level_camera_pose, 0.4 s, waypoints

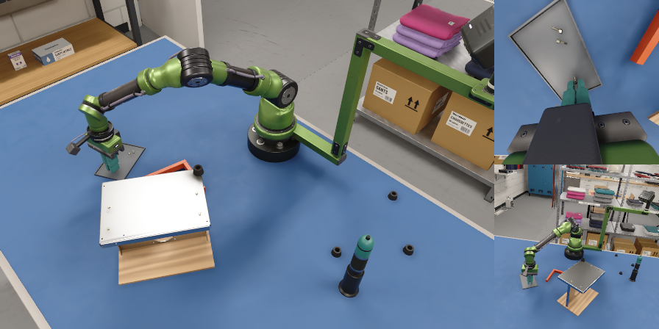R -393 885 834, -1 100 0, 84 1 -55, 6. Camera 913, 0 72 69, 100 -1 0
R402721458499600500584501445006

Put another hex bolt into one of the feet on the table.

R432705449497599485598500482000
